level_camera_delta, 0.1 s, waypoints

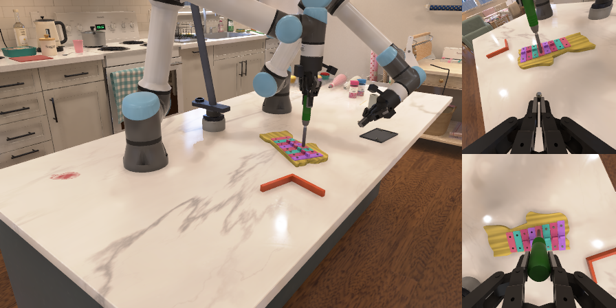R 272 318 1231, 0 100 0, 24 0 -97, 29. L 514 421 1306, -75 56 -35, -26 24 94, 3. Camera 516, 0 39 92, 100 -1 0

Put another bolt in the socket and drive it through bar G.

R499505500500500500471 L494501492500488513497
